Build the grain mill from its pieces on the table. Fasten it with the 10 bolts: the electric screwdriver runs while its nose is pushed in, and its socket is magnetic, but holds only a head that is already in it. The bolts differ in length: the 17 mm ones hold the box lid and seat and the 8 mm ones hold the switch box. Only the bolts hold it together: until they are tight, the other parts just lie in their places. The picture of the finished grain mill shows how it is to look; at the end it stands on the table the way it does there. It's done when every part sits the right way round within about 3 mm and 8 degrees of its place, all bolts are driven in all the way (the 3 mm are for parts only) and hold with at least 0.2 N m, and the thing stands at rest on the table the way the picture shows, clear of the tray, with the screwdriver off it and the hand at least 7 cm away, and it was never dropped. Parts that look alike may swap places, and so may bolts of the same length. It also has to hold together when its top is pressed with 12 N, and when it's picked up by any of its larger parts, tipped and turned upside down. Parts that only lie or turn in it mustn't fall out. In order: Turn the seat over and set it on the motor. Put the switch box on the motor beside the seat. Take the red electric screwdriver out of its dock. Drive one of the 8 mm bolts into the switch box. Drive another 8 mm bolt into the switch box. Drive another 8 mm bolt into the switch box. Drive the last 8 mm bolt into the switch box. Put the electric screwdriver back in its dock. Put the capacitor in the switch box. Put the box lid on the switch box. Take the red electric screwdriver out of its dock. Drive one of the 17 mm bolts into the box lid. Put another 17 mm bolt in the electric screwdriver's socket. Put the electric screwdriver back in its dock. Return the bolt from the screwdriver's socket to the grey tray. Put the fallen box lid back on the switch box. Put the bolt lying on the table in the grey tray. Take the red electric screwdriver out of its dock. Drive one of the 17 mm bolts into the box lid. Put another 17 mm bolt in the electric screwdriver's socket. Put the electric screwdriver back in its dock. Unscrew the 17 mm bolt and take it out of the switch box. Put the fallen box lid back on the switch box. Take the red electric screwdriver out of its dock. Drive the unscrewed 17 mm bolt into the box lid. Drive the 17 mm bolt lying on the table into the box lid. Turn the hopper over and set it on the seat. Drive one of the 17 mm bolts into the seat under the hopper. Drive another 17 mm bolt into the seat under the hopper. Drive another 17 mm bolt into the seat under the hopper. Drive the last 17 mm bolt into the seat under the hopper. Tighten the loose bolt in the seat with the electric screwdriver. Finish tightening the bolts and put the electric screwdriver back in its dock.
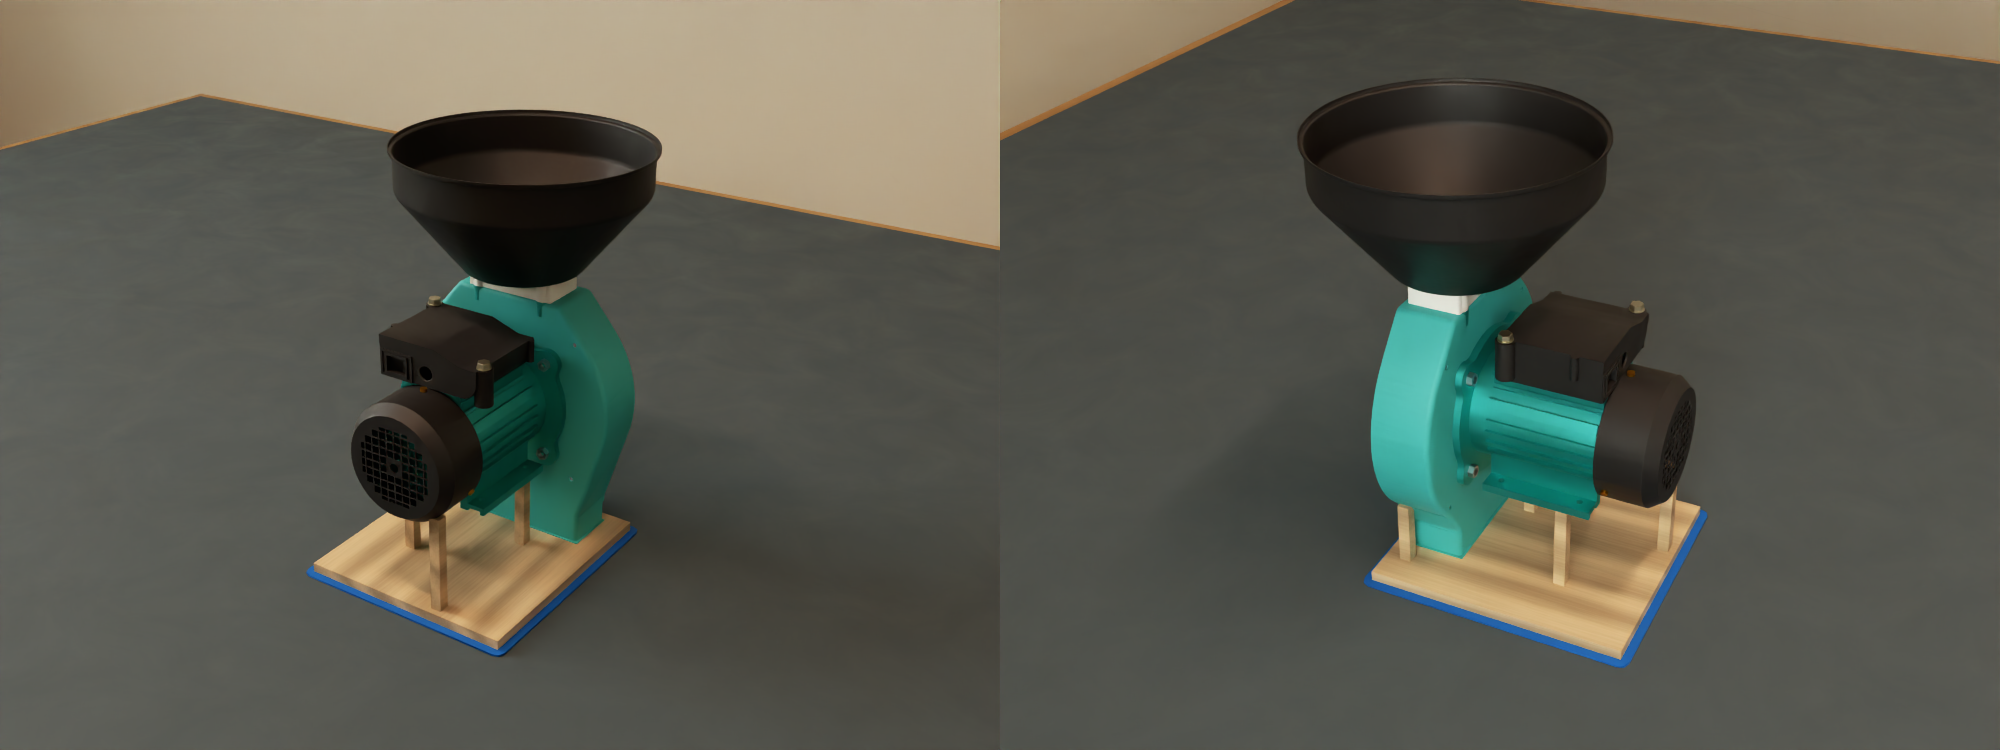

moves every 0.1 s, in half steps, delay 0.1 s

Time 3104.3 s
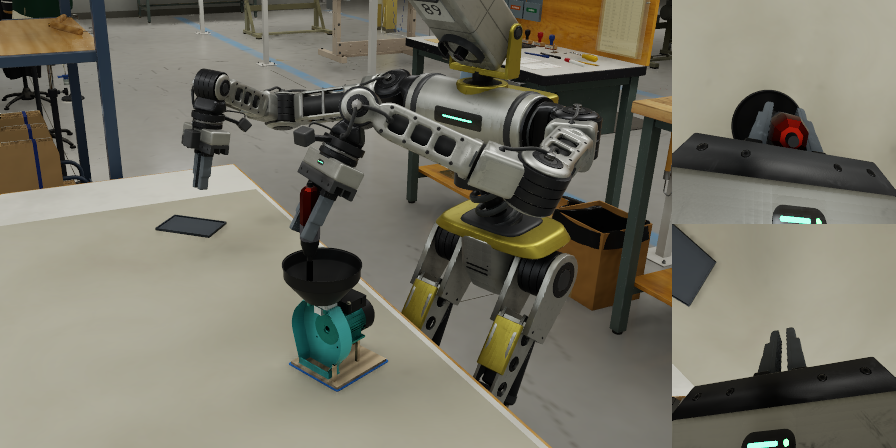C522 R428636630485598486567500426009e468610696 L487617524457587477453501588030e576593519

hold
hold
hold
hold
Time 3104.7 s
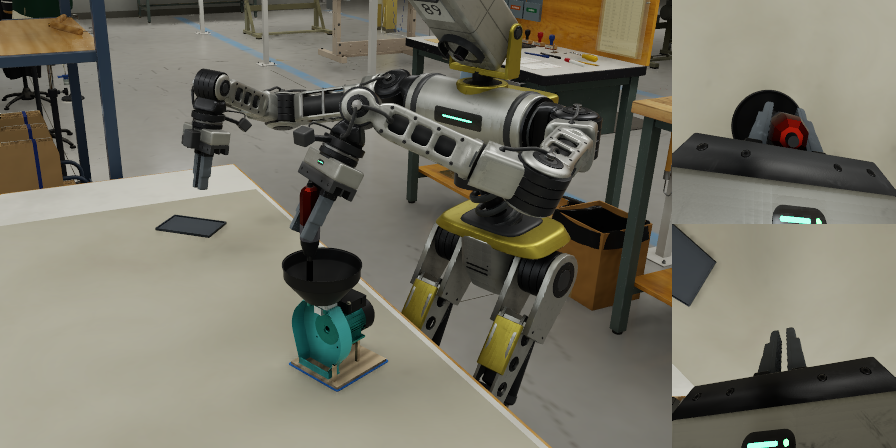C522 R428636630485598486567500426009e468610696 L487617524457587477454501589030e576593519

hold
hold
hold
hold
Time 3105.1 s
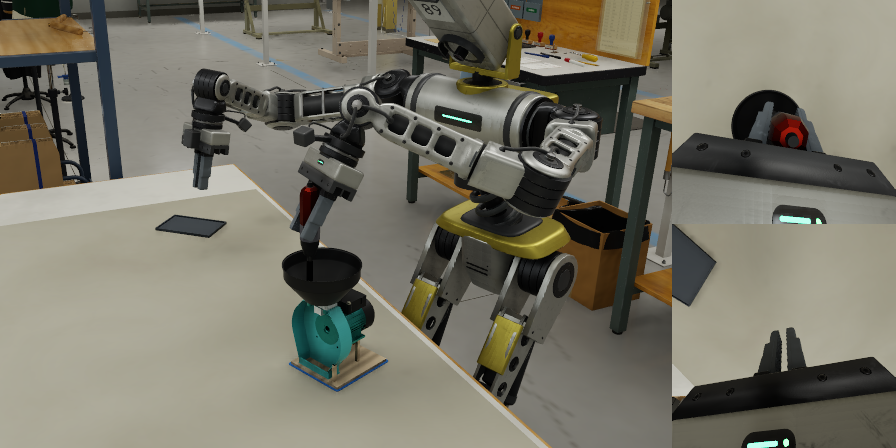C522 R428636630485598486567500426009e468610696 L487617524457587477454501589030e576593519

hold
hold
hold
hold
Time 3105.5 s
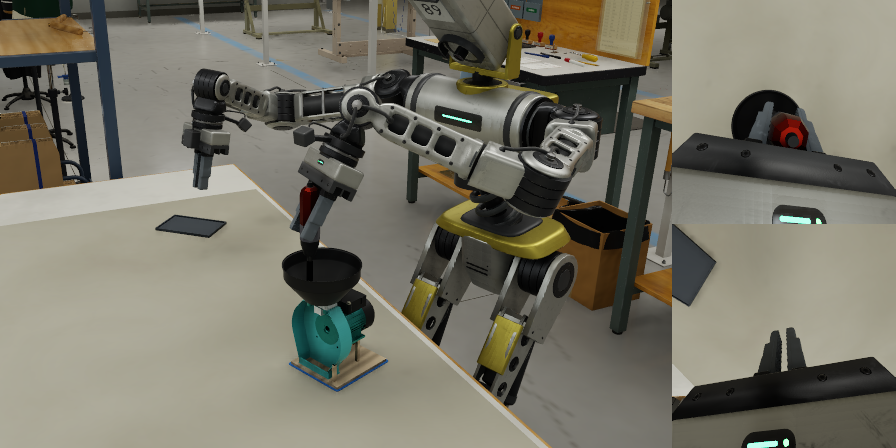C522 R428636630485598486567500426009e468610696 L487617524457587477454501589030e576593519

hold
hold
hold
hold
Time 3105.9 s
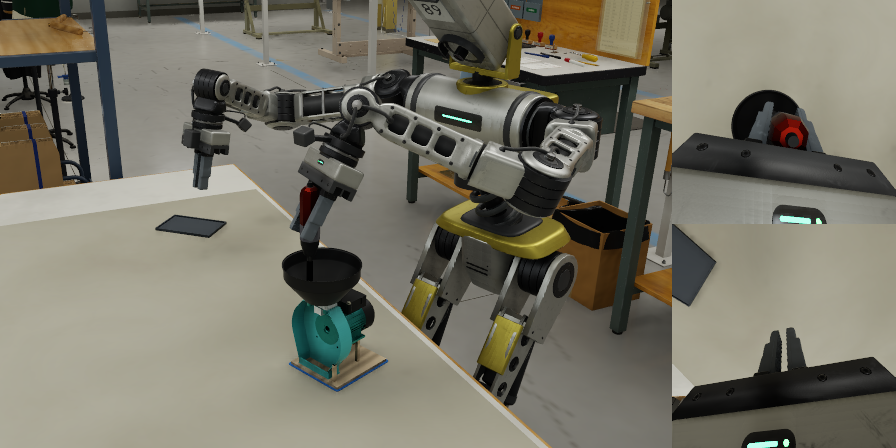C522 R428636630485598486567500426009e468610696 L487617524457587477454501589030e576593519

hold
hold
hold
hold
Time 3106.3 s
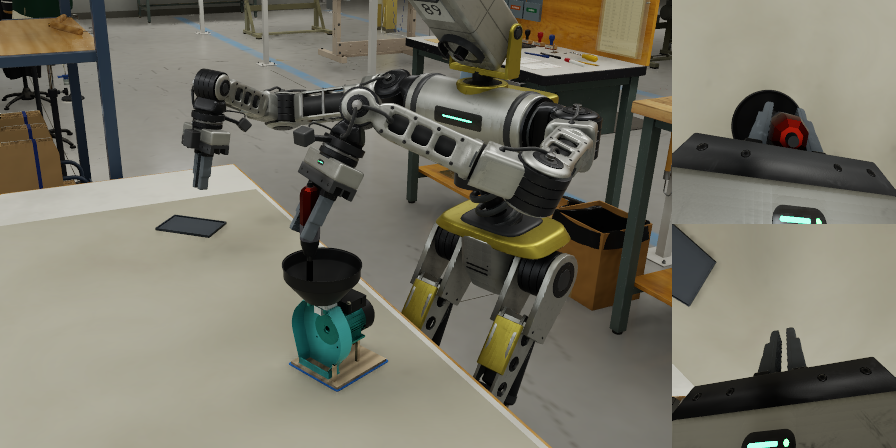C522 R428636630485598486567500426009e468610696 L487617524457587477454501589030e576593519

hold
hold
hold
hold
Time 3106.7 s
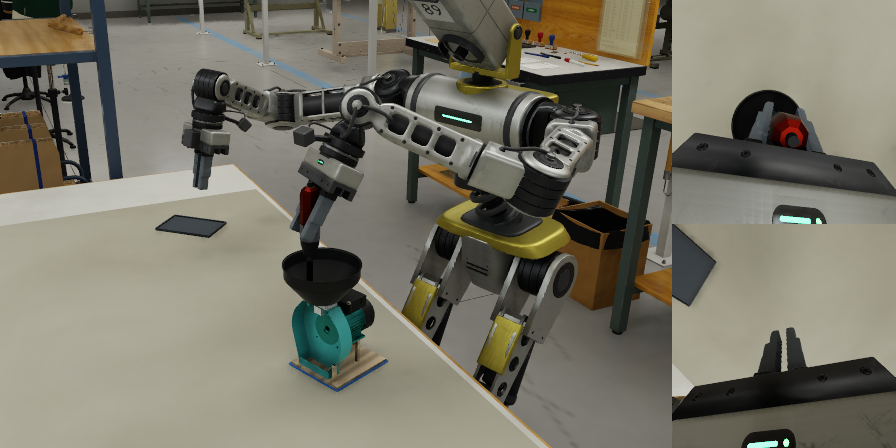C522 R428636630485598486567500426009e468610696 L487617524457587477454501589030e576593519

hold
hold
hold
hold
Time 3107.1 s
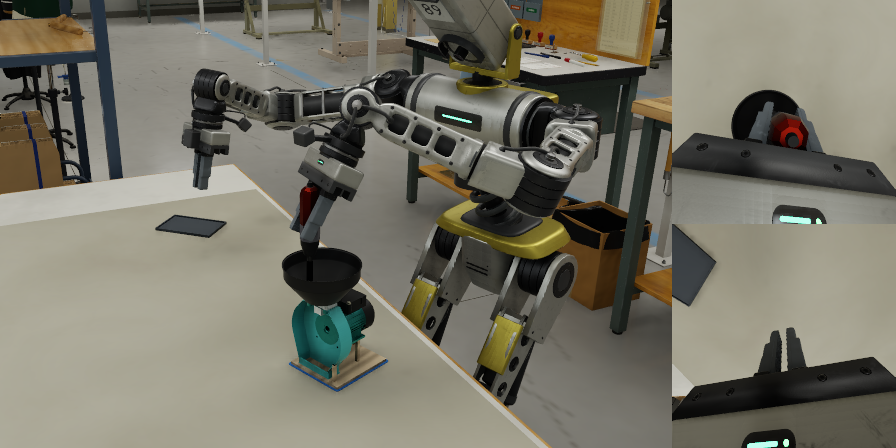C522 R428636630485598486567500426009e468610696 L487617524457587477454501589030e576593519

hold
hold
hold
hold
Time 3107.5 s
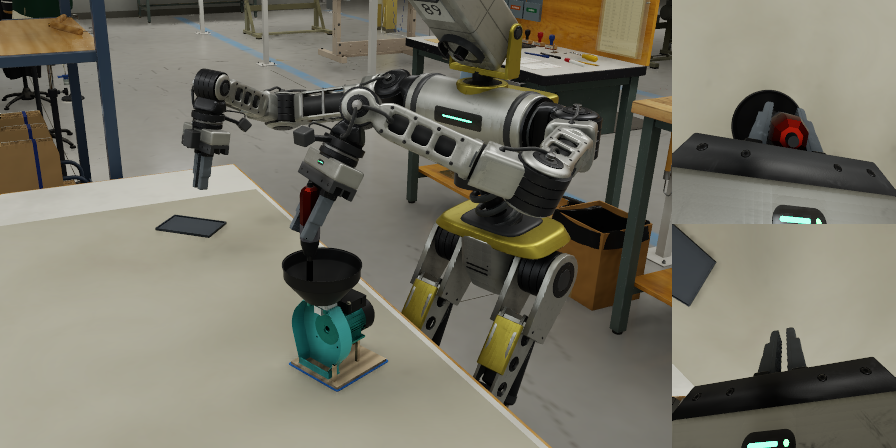C522 R428636630485598486567500426009e468610696 L487617524457587477454501589030e576593519

hold
hold
hold
hold
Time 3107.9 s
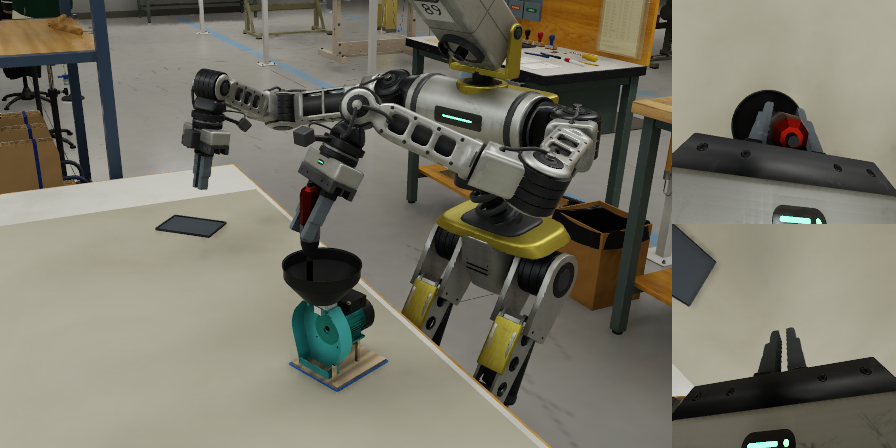C522 R428636630485598486567500426009e468610696 L487617524457587477454501589030e576593519

hold
hold
hold
hold
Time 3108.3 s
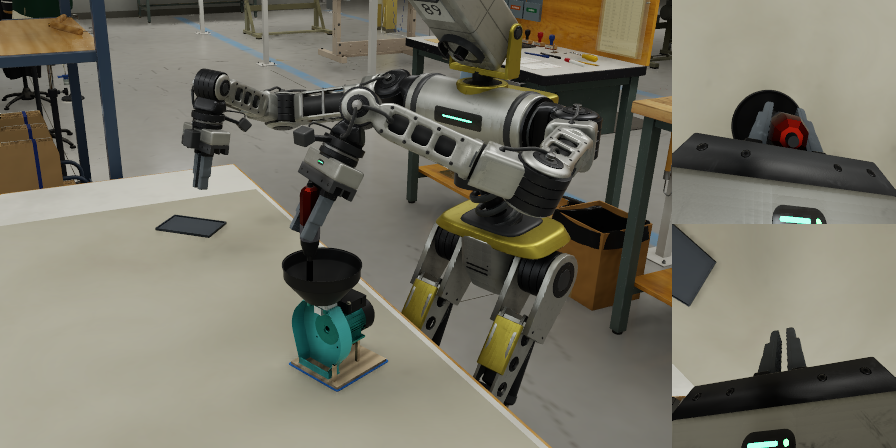C522 R428636630485598486567500426009e468610696 L487617524457587477454501589030e576593519

hold
hold
hold
hold
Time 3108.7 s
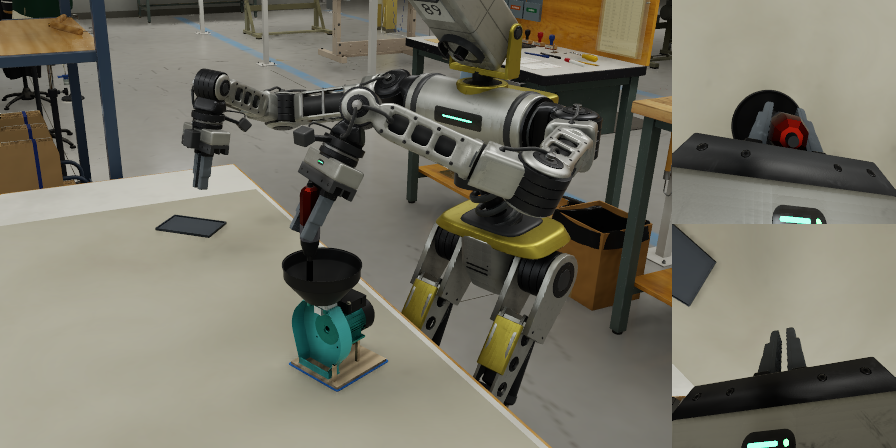C522 R428636630485598486567500426009e468610696 L487617524457587477454501589030e576593519

hold
hold
hold
hold
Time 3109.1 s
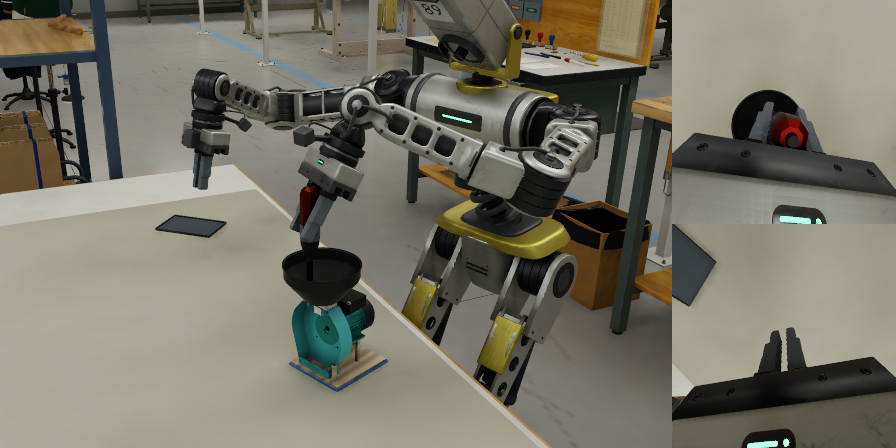C522 R428636630485598486567500426009e468610696 L487617524457587477454501589030e576593519

hold
hold
hold
hold
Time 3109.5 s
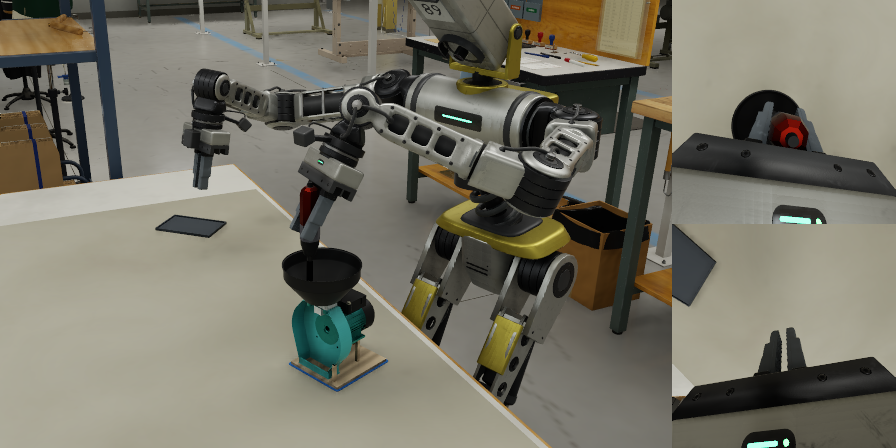C522 R428636630485598486567500426009e468610696 L487617524457587477454501589030e576593519

hold
hold
hold
hold
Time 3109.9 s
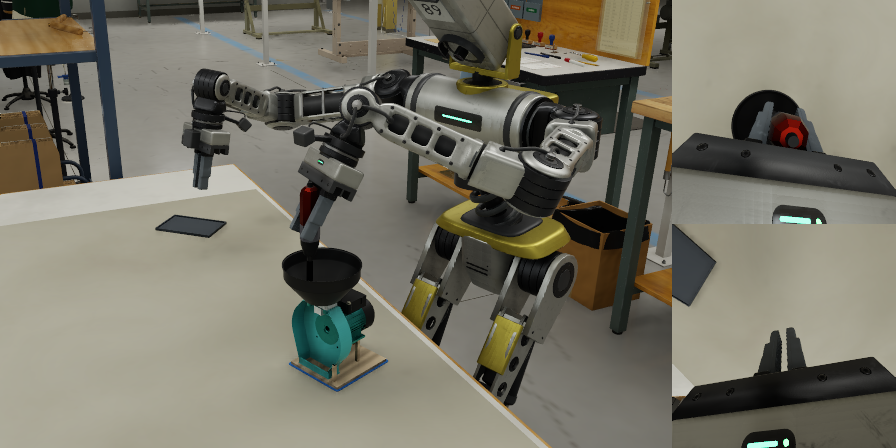C522 R428636630485598486567500426009e468610696 L487617524457587477454501589030e576593519

hold
hold
hold
hold
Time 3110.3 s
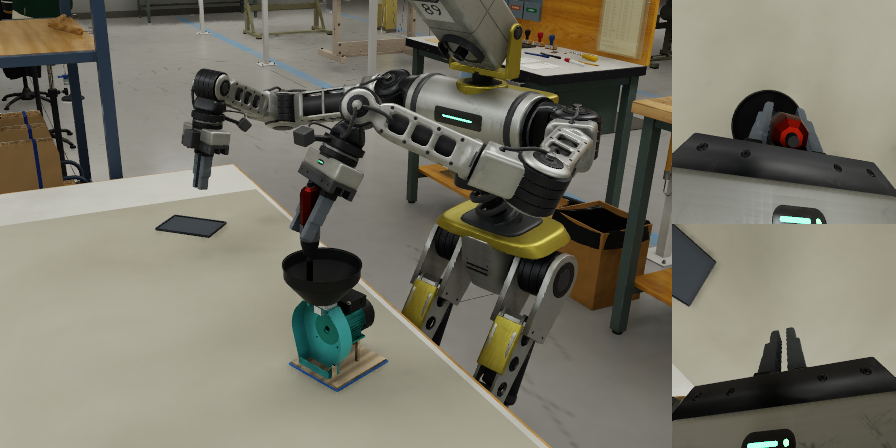C522 R428636630485598486567500426009e468610696 L487617524457587477454501589030e576593519

hold
hold
hold
hold
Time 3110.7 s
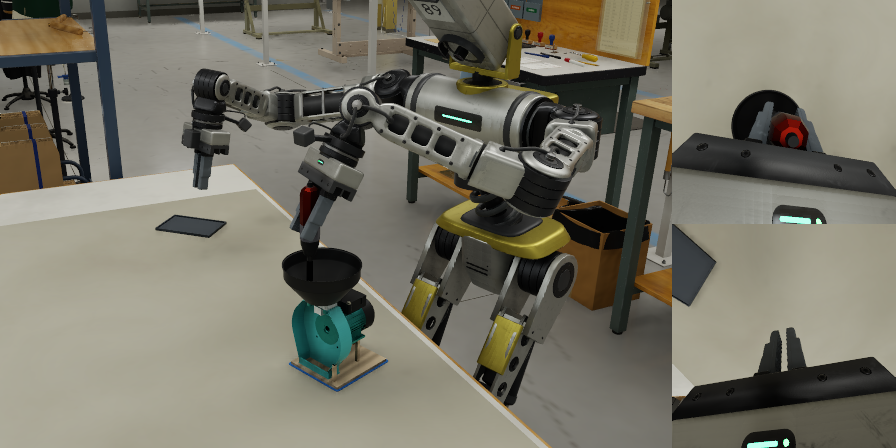C522 R428636630485598486567500426009e468610696 L487617524457587477454501589030e576593519

hold
hold
hold
hold
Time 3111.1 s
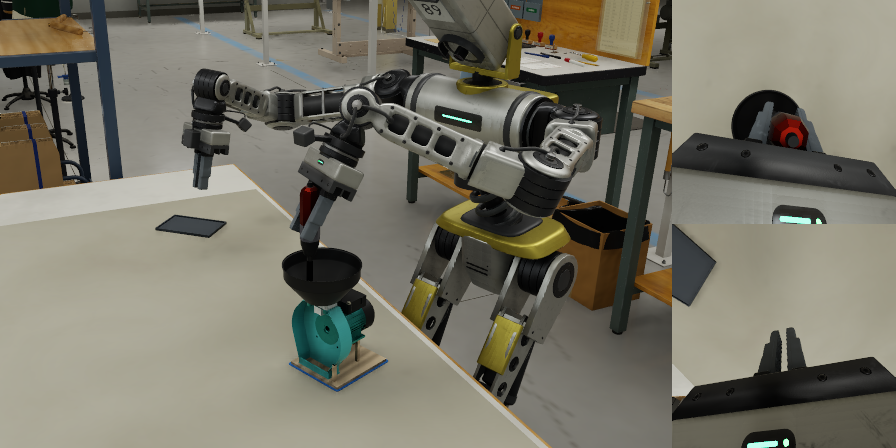C522 R428636630485598486567500426009e468610696 L487617524457587477454501589030e576593519

hold
hold
hold
hold
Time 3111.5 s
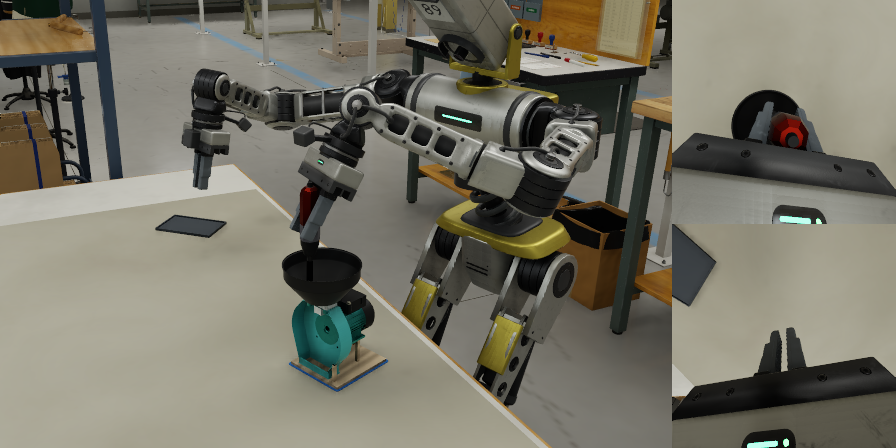C522 R428636630485598486567500426009e468610696 L487617524457587477454501589030e576593519

hold
hold
L500506500
L500504500
